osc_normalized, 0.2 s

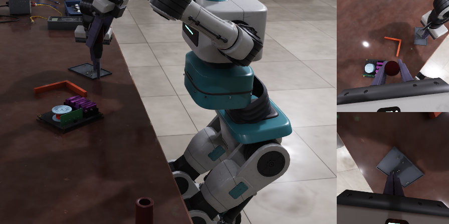R 418 -329 19, -10 -25 -96, 93 -36 -1, 2. L 451 -18 218, 32 -28 -90, -66 -75 0, 37. Base. Camera 589 1675 758, -20 -88 -42, -98 21 4

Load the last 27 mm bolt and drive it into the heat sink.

[-0.003, 0.024, 0.099, 0.039, 0.014, 0.016, 1.00, 0.000, 0.000, 0.000, 0.000, 0.000, 0.000, 0.60, 0.000, 0.000, 0.000]
